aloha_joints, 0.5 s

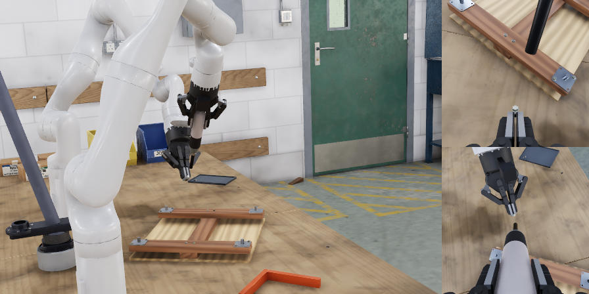R joints 8 26 -41 92 -13 43 37, 413 105 301, 0 58 -82, 95 -25 -18, 32. L joints -40 39 -25 115 -28 48 118, 412 282 113, -5 -63 -77, -98 -14 17, 2. Camera -75 -1509 584, 31 93 -21, 94 -33 -5
[-0.692, 0.675, -0.440, 2.015, -0.488, 0.840, 2.068, 0.02, 0.146, 0.454, -0.710, 1.609, -0.219, 0.755, 0.645, 0.37]

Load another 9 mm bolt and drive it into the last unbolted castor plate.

[-0.684, 0.696, -0.457, 2.033, -0.502, 0.801, 2.087, 0.01, 0.141, 0.453, -0.713, 1.610, -0.223, 0.754, 0.648, 0.00]
